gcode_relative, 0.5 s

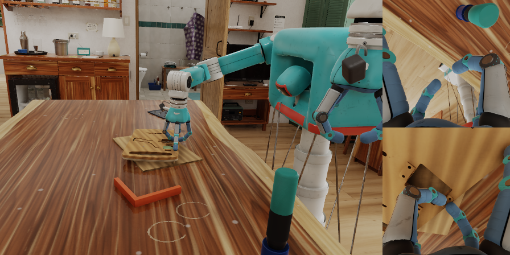R 487 -59 792, 0 0 -100, -99 14 0, 4, tips 0 -9 112, 89 0 113, 0 9 112, -89 0 115. L 303 588 1030, 0 0 -100, 100 -1 0, 26, tips 0 20 111, 96 0 109, 0 -20 111, -92 0 112. Base. Camera 577 951 1166, -13 -94 -30, -99 12 5

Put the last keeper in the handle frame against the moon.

T1 G91 G1 X0.0 Y0.0 Z0.0 A0.0 B0.0 C0.0 S14.4
T1 M100 (thumb) 0.0 -7.3 1.5
T1 M100 (middle) 0.0 8.7 1.2
T1 M100 (ring) -2.0 0.0 -1.0
